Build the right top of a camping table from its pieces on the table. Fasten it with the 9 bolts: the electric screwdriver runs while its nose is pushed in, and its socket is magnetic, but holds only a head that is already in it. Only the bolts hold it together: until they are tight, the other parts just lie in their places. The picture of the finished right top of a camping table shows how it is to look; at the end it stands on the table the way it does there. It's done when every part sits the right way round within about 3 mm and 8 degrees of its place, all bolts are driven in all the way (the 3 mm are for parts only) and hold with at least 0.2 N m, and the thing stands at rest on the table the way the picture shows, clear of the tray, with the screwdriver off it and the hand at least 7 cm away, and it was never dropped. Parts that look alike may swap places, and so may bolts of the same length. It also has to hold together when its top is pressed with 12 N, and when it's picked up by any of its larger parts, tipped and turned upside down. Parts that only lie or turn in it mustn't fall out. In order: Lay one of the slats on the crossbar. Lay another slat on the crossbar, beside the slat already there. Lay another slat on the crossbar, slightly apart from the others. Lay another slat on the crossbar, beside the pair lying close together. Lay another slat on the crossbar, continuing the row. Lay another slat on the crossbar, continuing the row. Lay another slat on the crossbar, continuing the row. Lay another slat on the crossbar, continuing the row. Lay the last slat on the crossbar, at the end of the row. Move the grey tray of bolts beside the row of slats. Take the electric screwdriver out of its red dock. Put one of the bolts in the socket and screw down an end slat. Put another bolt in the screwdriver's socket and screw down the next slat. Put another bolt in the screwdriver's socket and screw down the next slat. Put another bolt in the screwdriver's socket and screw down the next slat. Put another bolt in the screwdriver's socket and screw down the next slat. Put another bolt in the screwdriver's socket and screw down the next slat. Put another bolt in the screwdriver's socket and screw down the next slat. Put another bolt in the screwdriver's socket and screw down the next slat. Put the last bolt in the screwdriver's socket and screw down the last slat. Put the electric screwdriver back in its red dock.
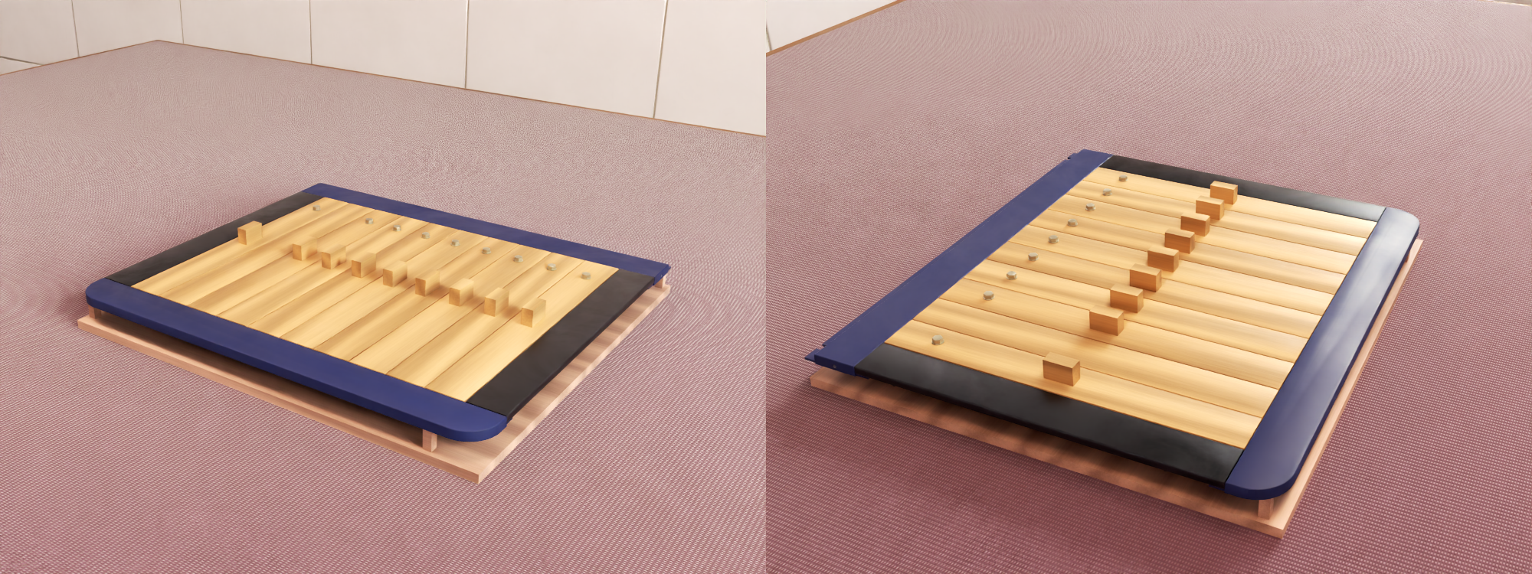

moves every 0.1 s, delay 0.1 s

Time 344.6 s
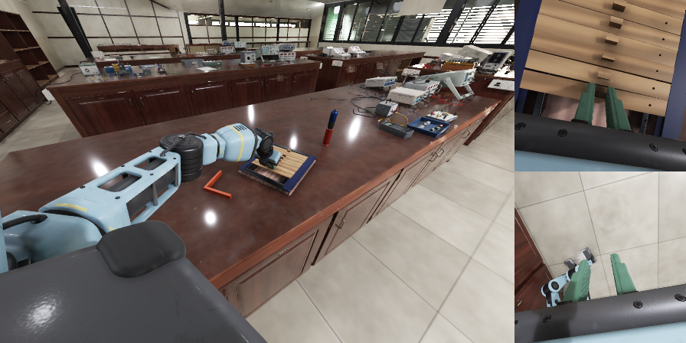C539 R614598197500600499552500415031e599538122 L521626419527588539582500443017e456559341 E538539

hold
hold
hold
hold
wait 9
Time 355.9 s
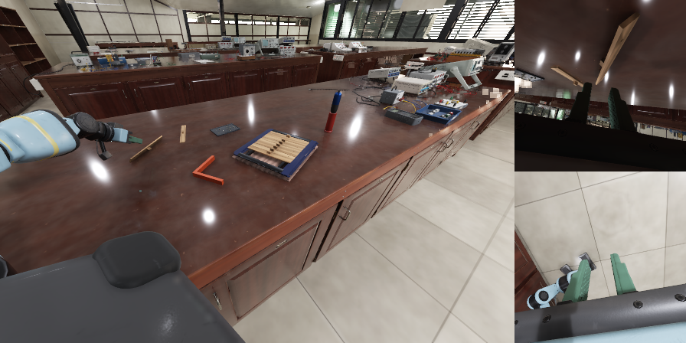C539 R610606191499600499552500415031e595524120 L372591422515565575402500520026e372542305 E538539

R500509500500500500500e484500508 L500508499501500499500e505505500
R500502501e486497506
Re489499504 Le504500500
hold
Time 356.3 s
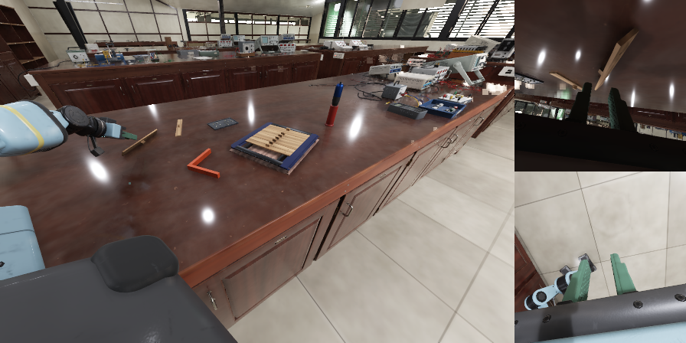C539 R608598189500600500552500415031e591513120 L370584419516564575402501520026e370535302 E538539

hold
L499498500
hold
hold
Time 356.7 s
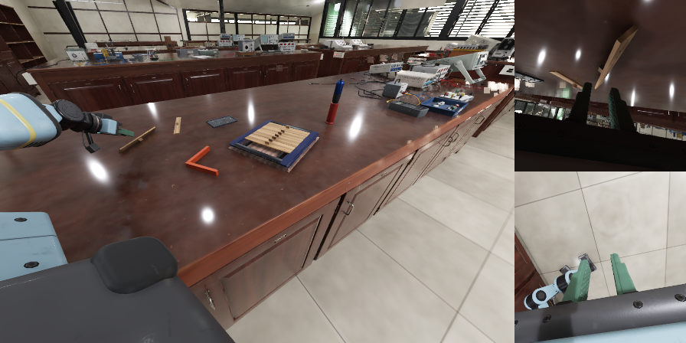C539 R607596188500600500552500415031e589511120 L369581419516564575402500520026e371532302 E538539

hold
hold
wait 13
L500502501
L498508503
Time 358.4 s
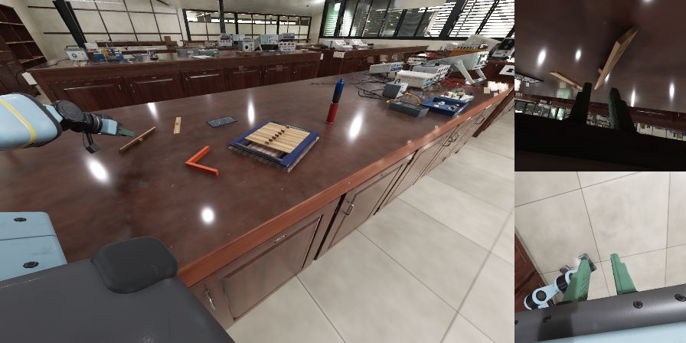C539 R607596188499600499552500415031e589511120 L369582419516564575402500520026e371532302 E538539

L497513505500500501500
L497515506500499501500
L497514504
L495508502
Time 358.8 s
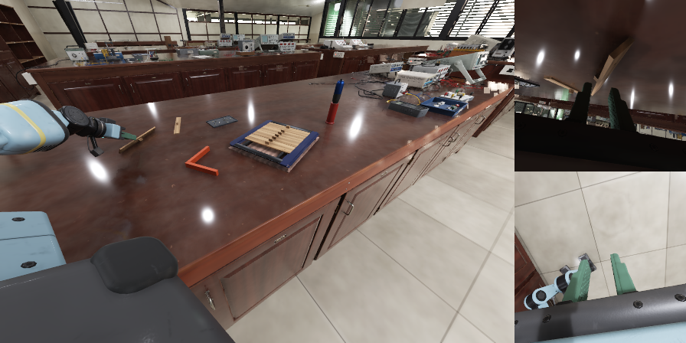C539 R607596188499600499552500415031e589511120 L368587421515564575402500520026e372535304 E538539

L493502502
L491499502
L489498502
L487498502
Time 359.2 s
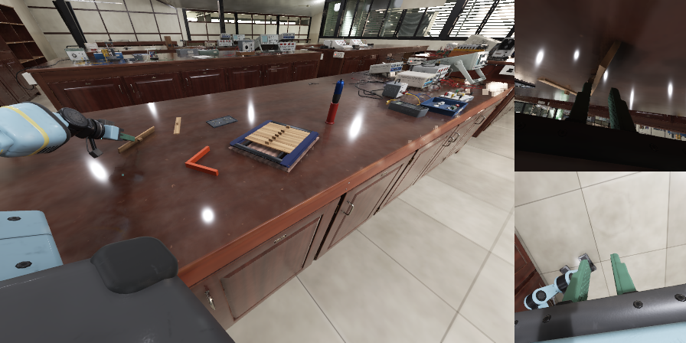C539 R607596188499600499552500415031e589511120 L365588422515564575402500520026e373537306 E538539

L488498503
L492495504
L498491506
L503490512
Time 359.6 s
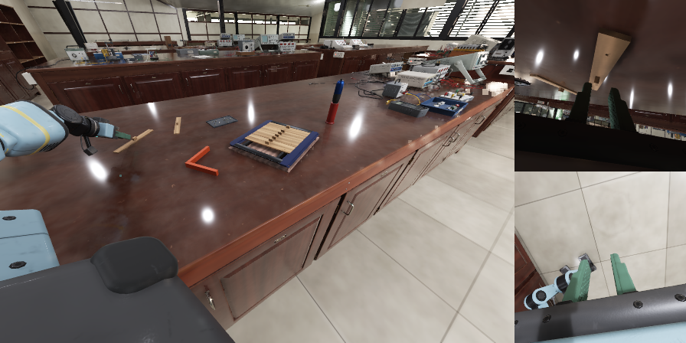C539 R607596188499600499552500415031e589511120 L361586423515564575402500520026e374539308 E538539

L506492517
L507496517
L505498512
hold
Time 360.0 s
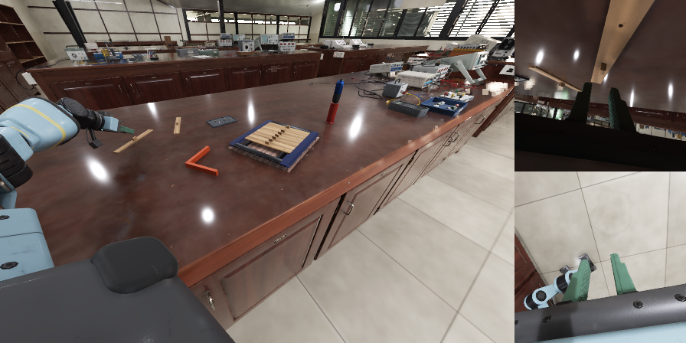C539 R607596188499600499552500415031e589511120 L363583429515564575402500520026e380544314 E538539

hold
L500500500
hold
hold
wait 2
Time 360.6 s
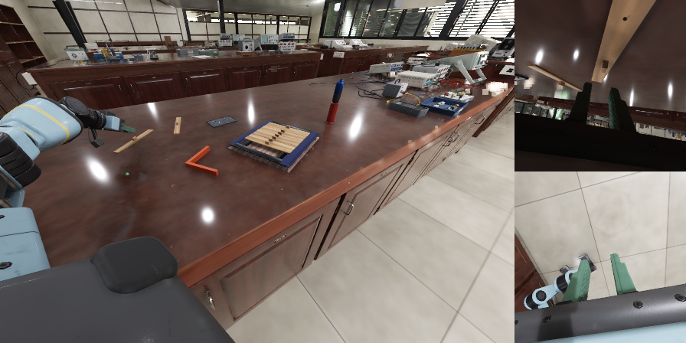C539 R607596188499600499552500415031e589511120 L364583430515564575402500520026e381545316 E538539

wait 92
L500502500
L500507501
L501512502
L501516503
L500517502
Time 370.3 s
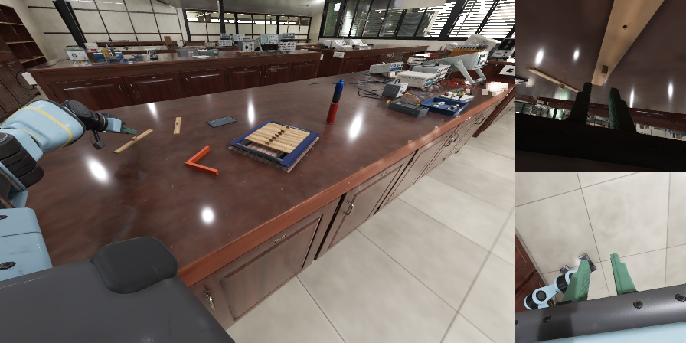C539 R607596188499600499552500415031e589511120 L364586431515564575402500520026e382546317 E538539

L501513501499501500500
L500507500
L500503500500500500500
hold
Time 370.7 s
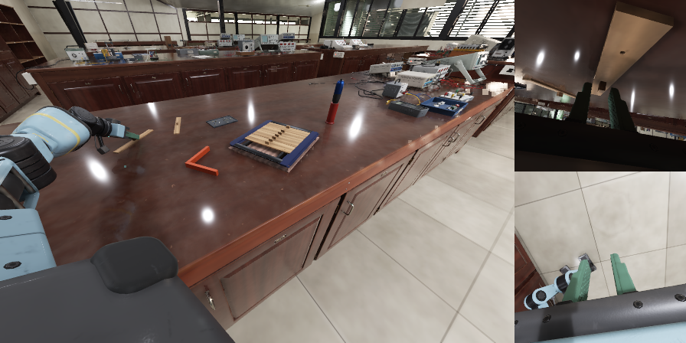C539 R607596188499600499552500415031e589511120 L364591431516565575402500521026e384549319 E538539

hold
L500500500500500500474
hold
hold
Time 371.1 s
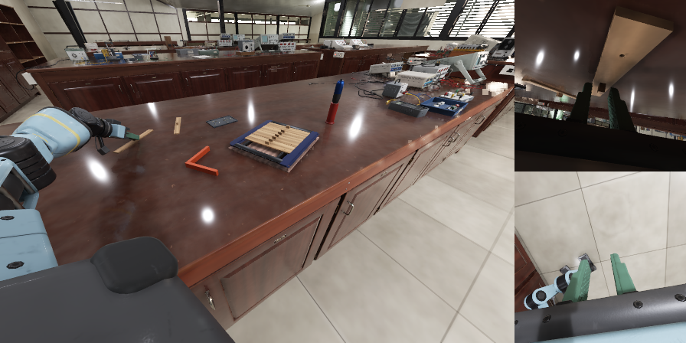C539 R607596188499600499552500415031e589511120 L364592431515564575402500520017e384549318 E538539

hold
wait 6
L500499500
L500493499
L501487497
